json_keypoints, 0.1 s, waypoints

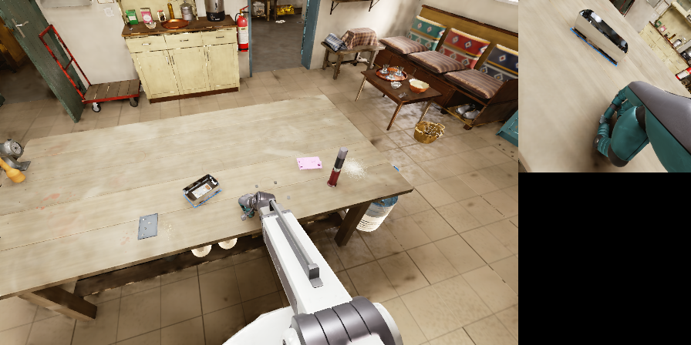R 616 44 -5, 0 0 -100, 94 35 0, 0, tips 18 36 103, 19 60 103, 7 33 75, -8 29 68, -17 31 60. Base. Camera 30 149 905, 66 -19 -73, -27 -96 0
{"arm": {"points": [616.1, 44.0, 115.3, 606.6, 40.6, -4.7, 625.4, 47.5, -4.7], "thumb": [17.6, 35.9, 103.2], "index": [18.7, 59.9, 103.3], "middle": [6.6, 33.1, 74.9], "ring": [-7.9, 29.0, 68.2], "little": [-16.8, 30.7, 60.4]}, "base": [0.0, 0.0, 0.000]}

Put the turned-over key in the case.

{"arm": {"points": [616.0, 44.7, 114.8, 606.7, 40.6, -5.2, 625.5, 47.6, -5.2], "thumb": [17.6, 37.2, 102.1], "index": [18.8, 57.1, 102.5], "middle": [6.5, 32.9, 75.5], "ring": [-8.1, 29.2, 67.1], "little": [-16.2, 30.8, 61.1]}, "base": [-0.1, 0.1, 0.000]}
